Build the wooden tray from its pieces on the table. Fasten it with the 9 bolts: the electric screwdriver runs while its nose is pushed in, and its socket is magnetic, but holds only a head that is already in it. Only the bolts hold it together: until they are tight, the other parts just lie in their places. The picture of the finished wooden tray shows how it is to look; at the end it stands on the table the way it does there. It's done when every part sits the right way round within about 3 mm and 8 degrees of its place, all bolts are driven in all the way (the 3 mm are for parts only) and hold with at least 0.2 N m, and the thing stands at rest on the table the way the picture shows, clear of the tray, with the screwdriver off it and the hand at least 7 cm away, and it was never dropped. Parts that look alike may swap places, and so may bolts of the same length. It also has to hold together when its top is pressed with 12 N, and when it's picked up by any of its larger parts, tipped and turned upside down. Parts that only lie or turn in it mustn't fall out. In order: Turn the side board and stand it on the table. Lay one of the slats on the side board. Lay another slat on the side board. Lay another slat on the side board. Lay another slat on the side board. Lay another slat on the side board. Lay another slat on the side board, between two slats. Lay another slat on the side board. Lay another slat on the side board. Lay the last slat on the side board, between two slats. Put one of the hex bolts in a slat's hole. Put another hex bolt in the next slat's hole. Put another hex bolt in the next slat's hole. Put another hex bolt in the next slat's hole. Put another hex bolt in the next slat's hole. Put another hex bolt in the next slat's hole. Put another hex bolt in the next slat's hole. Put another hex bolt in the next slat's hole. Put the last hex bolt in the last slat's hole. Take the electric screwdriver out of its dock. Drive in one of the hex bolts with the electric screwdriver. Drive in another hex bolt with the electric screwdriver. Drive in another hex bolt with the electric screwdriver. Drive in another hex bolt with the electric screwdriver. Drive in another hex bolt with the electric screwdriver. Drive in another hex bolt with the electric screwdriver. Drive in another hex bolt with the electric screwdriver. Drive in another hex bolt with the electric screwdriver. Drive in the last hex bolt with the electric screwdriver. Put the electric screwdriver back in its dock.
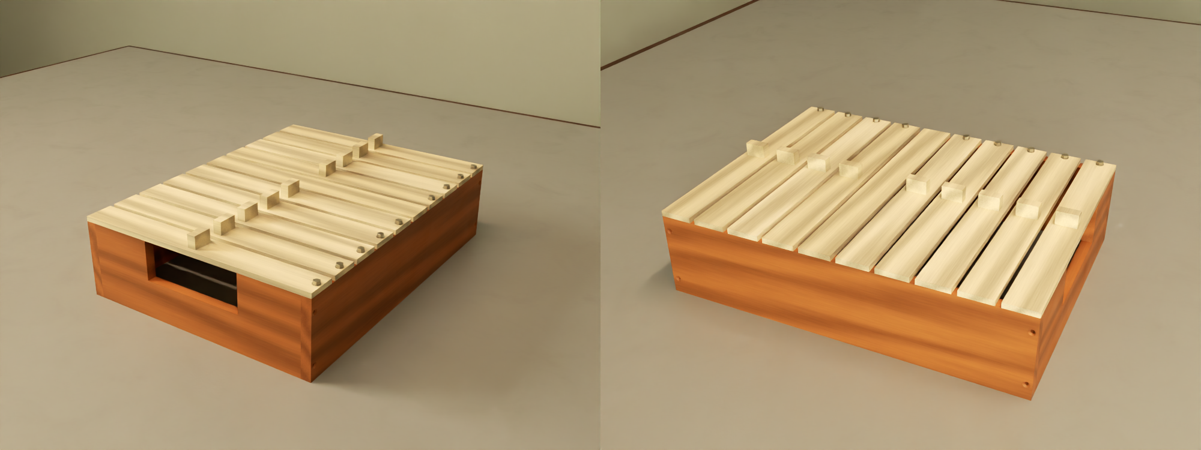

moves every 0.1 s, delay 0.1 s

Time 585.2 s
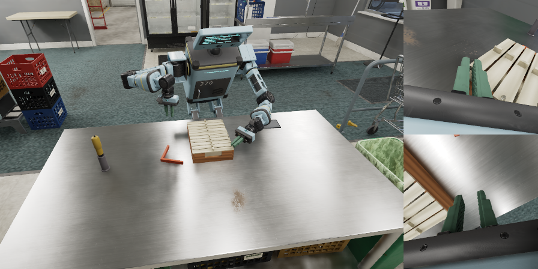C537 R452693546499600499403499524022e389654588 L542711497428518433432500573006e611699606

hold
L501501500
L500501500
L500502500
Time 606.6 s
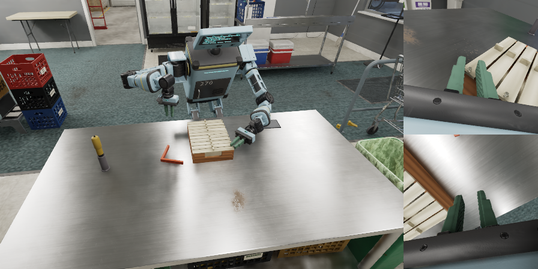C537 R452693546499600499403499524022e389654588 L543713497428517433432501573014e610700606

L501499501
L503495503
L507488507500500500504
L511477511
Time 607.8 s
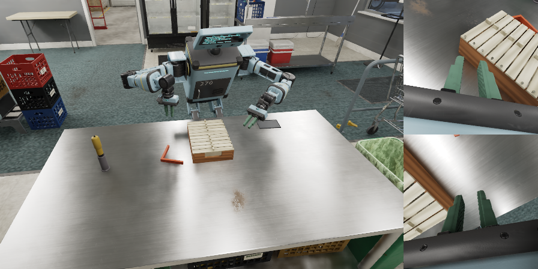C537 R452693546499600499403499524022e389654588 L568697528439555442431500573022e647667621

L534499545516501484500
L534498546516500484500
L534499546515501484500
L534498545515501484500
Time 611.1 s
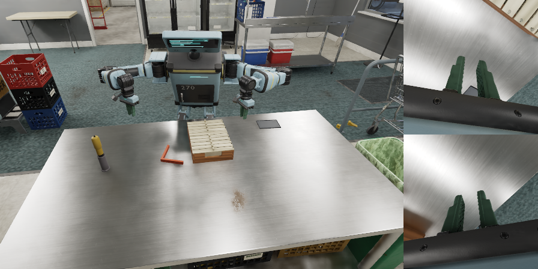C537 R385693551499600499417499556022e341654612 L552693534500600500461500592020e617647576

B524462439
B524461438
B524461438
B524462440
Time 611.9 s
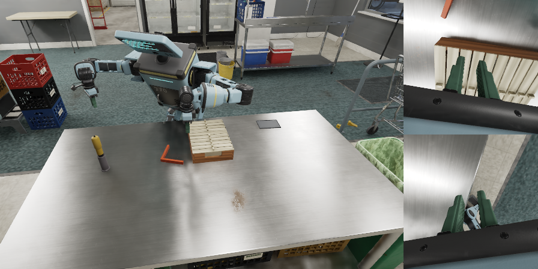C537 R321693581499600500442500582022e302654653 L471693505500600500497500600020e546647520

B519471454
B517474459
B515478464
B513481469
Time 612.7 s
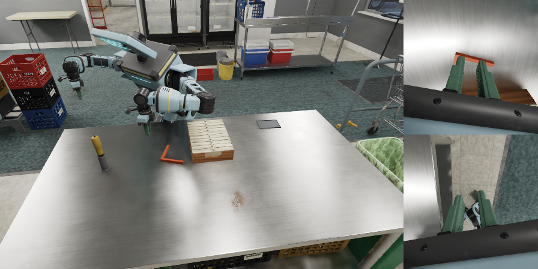C537 R294693604499600500459500591022e288654680 L426693502500600500516500599020e503647503

hold
hold
hold
hold
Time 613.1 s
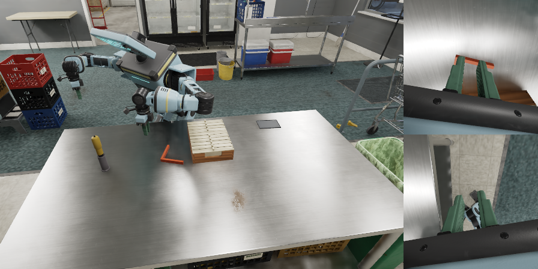C537 R294693605499600500459499591022e288654680 L426693502500600500516500599020e502647503

hold
hold
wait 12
L500500500500500500505
L497499500500503500500
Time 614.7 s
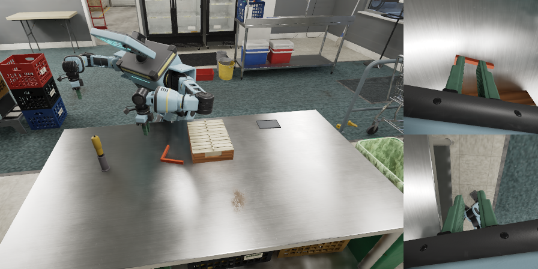C537 R293693605499600500459499591022e288654680 L426693502500600500516500599020e502647503

L493497500500507500505
L485493500500515500500
L477489501500524500508
L470487501500532500500
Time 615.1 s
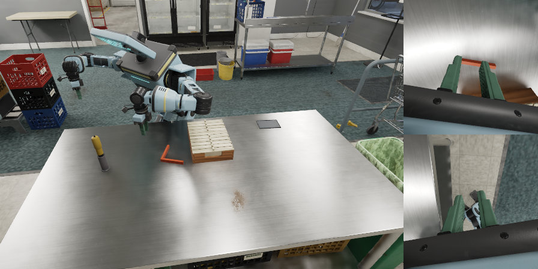C537 R293693605498600500459499591022e288654680 L421690502500600500533500594035e496646500

L464486501500537500508
L462486501500538500500e461490492
Re500500500 L463484500500539500509
L464484500500539500500
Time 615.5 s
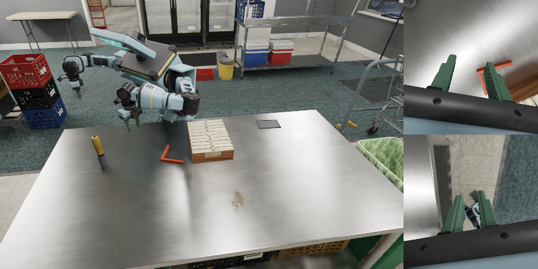C537 R293693604498600500459499591022e288653680 L405684502500600500578500563051e479643496

L464484501500540500508e462492498
L463482500499540501500
L462483498500539501507
L463487490500536500500e465486505
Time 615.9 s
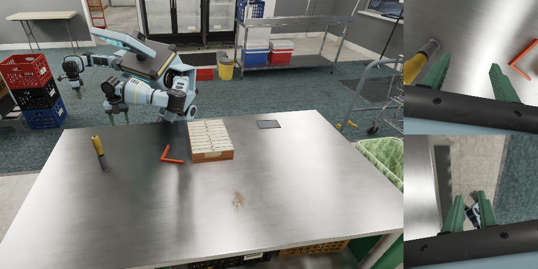C537 R293693605499600500459499591022e288653680 L389676502500600500600500506068e461639496

Re500503499 L464489481499532500500
L468494471499523501500e469491508
Re499504499 L474499463500513500500
L480495461
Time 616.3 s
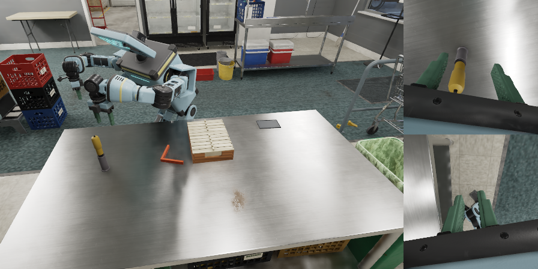C537 R293694605499600500459499591022e288655680 L374673493500600501594500466069e447635500

L485497465499502501504
L491503473
L494502482499499500497
L497501491
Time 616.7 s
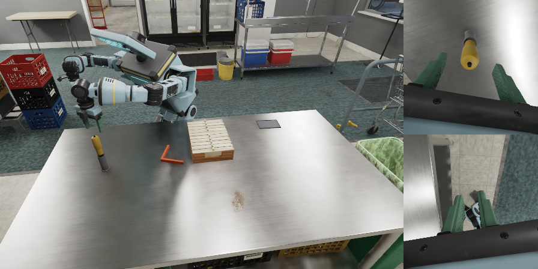C537 R293693604498600500459499591022e288654680 L368672479500600500593500462073e439635503

hold
hold
hold
hold
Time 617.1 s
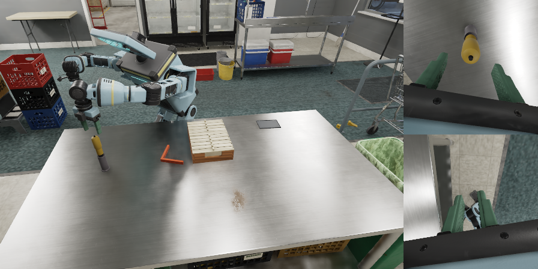C537 R293693605499600500459499591022e288654680 L367672478500600500593500463070e438635503

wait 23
L500500499500500500503
L500503499
L500507499500501500489
L500515499
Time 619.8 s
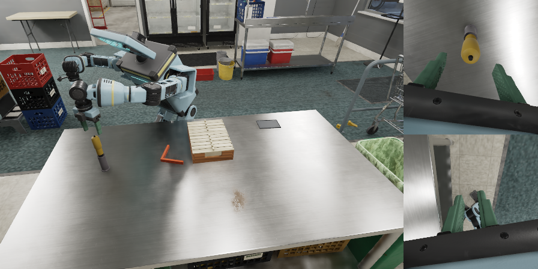C537 R293693605499600500459499591022e288654680 L367674478500600500593500463071e438635503

L500523498500500500488
L500530498
L500534500500500500496
L501535501
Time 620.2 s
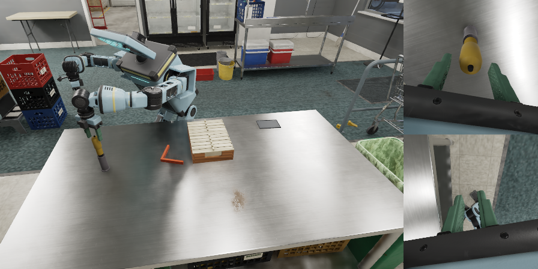C537 R293693605499600500459499591022e288654680 L367686477500600500593500463055e440642501

L501534500
L500526500
L499515500
L499507499
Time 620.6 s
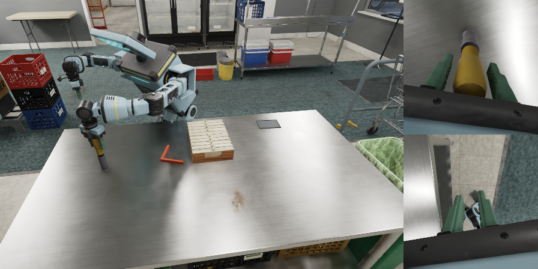C537 R293693604499600500459499591022e288654680 L367697477500600500593500463055e441647500

L500504500
L500503500
hold
hold
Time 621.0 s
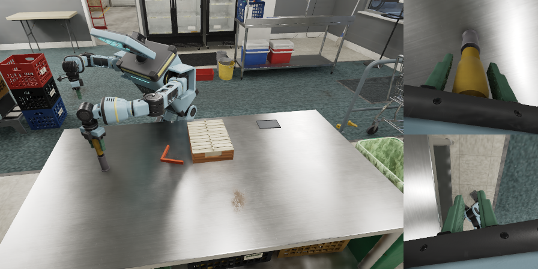C537 R293693605499600500459499591022e288654680 L367699477500600500593500463055e441648500

L500500500500500500460
L500500500500500500460
L500500500500500500460
L500500500500500500490
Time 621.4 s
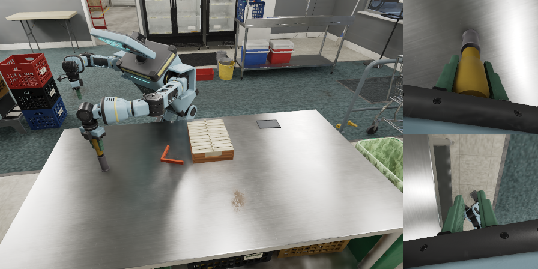C537 R293693605499600500459499591022e288654680 L367699477500600500593500462037e441648500

L500500500500500500490
L500500500500500500490
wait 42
L500497500
L500492500
L500482500
L500469501
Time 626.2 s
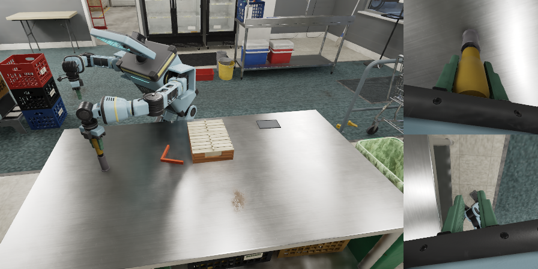C537 R293693604499600500459499591022e288654680 L367695477500600500593500463037e441646500

L500458501
L500453500
L501454504
L506461515
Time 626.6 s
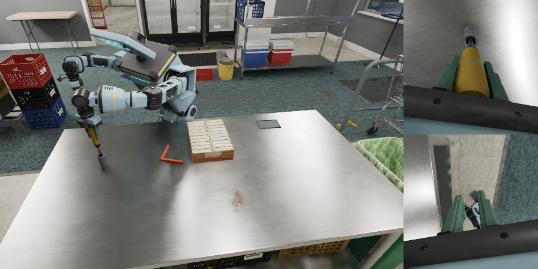C537 R293693604499600500459499591022e288654680 L367676478500600500593500462037e439637502

L511473526
L514485532
L513493530
L510497521
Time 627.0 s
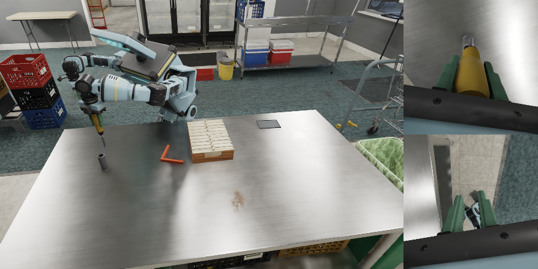C537 R293693605499600500459499591022e288654680 L372669490500600499593500462037e447634500

L506498512
hold
hold
hold
hold
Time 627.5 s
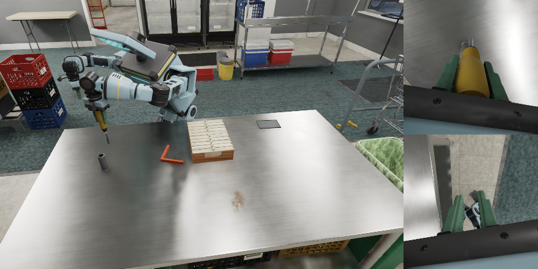C537 R293693605499600500459499591022e288654680 L374668493500600500593500462037e448634500

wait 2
B499501502
B497503508
B494507519
B490512531
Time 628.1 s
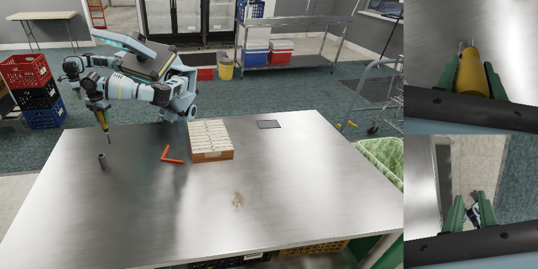C537 R296693601499600500457500590022e289654676 L379668492500600500594499465037e454634501

B487516542
B483520551
B480523559
B478525566
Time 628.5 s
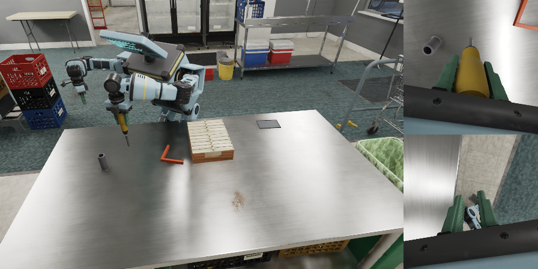C537 R313693582499600500444499583022e294654655 L412669487500600500598500480037e484634507

B476526571
B475527575
B474528576
B474528576
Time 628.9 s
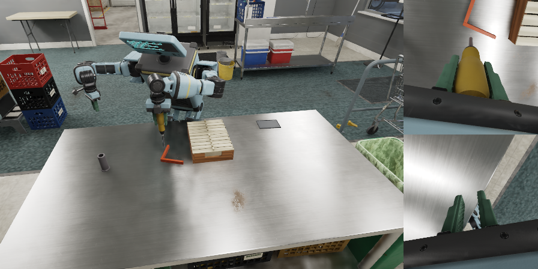C537 R343693559499600500426499568022e308654626 L462669489500600500600500502037e527634525

B475528575
B476527572
B478525566
B480522559
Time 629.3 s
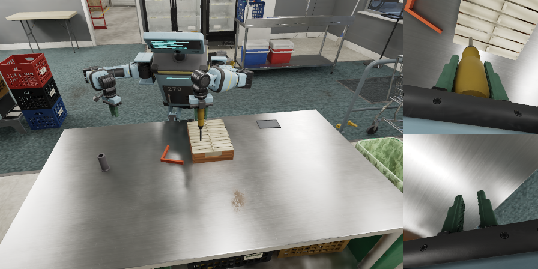C537 R377693545499600499413499550022e328654602 L508668502500600500597500524037e564634551

B483519551
B486515542
B490512532
B494508521
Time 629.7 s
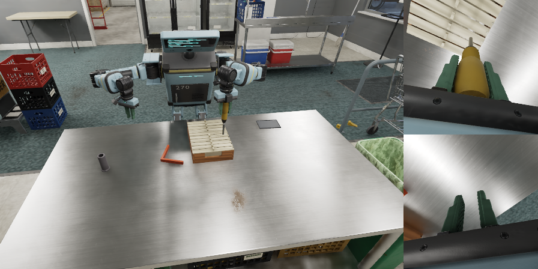C537 R399693540499600499407499538022e343654590 L534668515500600500593500537037e583634571

B497503509
hold
hold
hold
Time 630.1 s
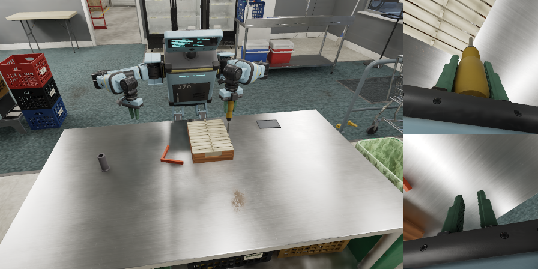C537 R401693539499600499407499536022e344654589 L536668517500600500592500538037e585634574

hold
hold
hold
hold
hold
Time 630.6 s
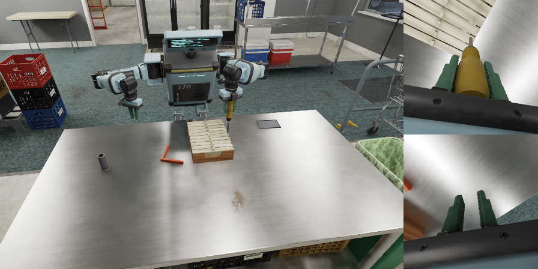C537 R401693539499600499407499536022e344654589 L537668517500600500592500539037e585634574

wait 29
R502500499 L500499500500498500500
R506500497500502499500 L500499499500494500500e500493502
R514501494500504499503 L501499498500487500500e499489503
R524503489501507498500 L502499496500477500500
R532503485501510497493 L502500494500469500500
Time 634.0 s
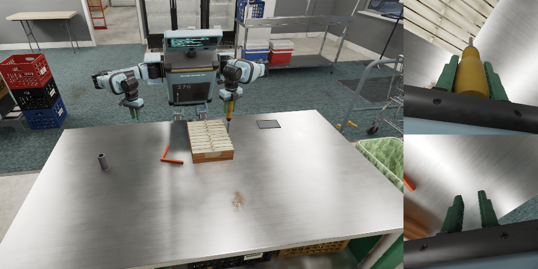C537 R406694537500600499408500540025e347655583 L537669516500600500585500552037e584631574

R539502481501512496500 L502498492500462500500
R543503480501513495495 L503499492500458500500
R544503479501513495500e528501469 L503499493499458500500
R544502479501513496497 L502499493499457500500
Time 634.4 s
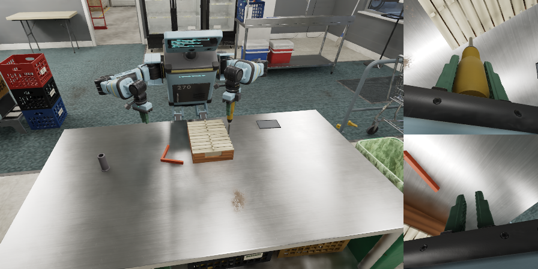C537 R423695529507600501418505556016e359656569 L538669513500600501542499591037e582630574

R545503479501513496500 L502499492499457500500
R545505479502513495500 L503500492500457500500
R545503479502514495500 L503498492500457501500
R546502480502514496497 L502498493500457501500e494494499
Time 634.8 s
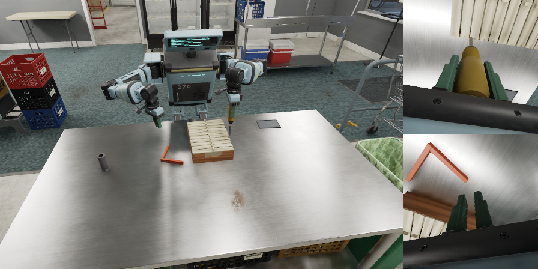C537 R443696519514599502431508572013e374658556 L540669509500600500477500597037e580629573

R546501481502513496506e537500479 L502499493500457500500
R545501481502512496507 L503498493499457499500
R544502480503513496500 L503497493499456500500
R544504480503513495500 L503499492500456500500
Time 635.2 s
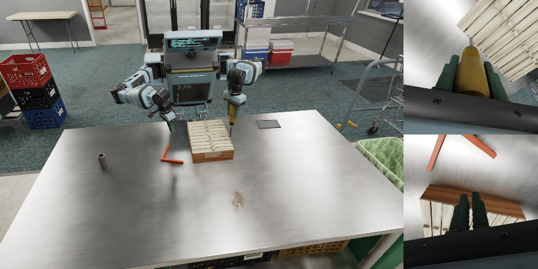C537 R463697510520598502448508585007e391659548 L541668506500600500422500562037e578627572

R544504480503513495500 L503500492500457500500
R544503480503513496500 L502500492500457500500
R545502480503513496500 L503500493500457500500
R545503480504513496493 L502501493500457500500
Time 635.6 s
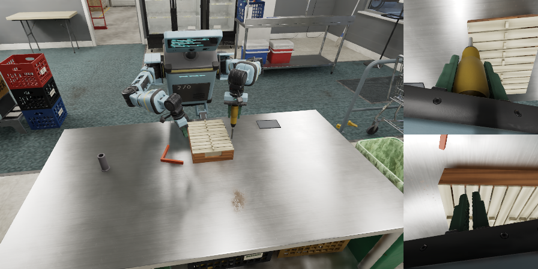C537 R483699501526596504466506594007e410659544 L542669502500600500400500500037e574627571

R544505480504512496500 L502502492500457500500
R538511483503511496500 L502505492500458500500
R526521488502508497500 L502509494500463500500e495500498
R514526493501504499500 L501511495500472500500
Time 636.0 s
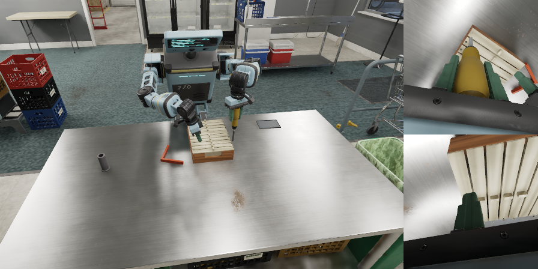C537 R501703494532594505484501599000e429661544 L543671499499600500420499440037e572628569

R505521497 L500511497499485500500
R500512499 L500510500
L501504501500499500500
hold
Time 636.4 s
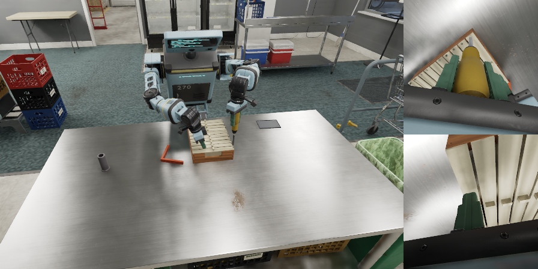C537 R503711492533594505486500599000e431664544 L543676498499600499433499426037e572629569

R500500500
L499499500
hold
hold
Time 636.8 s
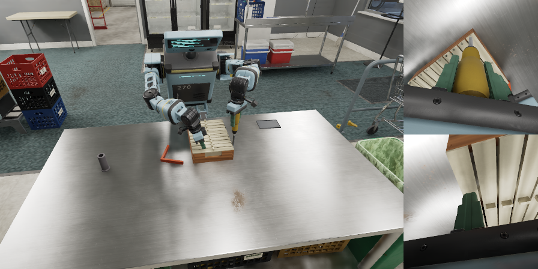C537 R503711492533594504485500599000e431664544 L543676498499600500433499425037e572629569

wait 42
R500501500 L500500500
R500502500 L500502500
R501505500 L501503500500500499500
R501508500 L501503501
R500509500
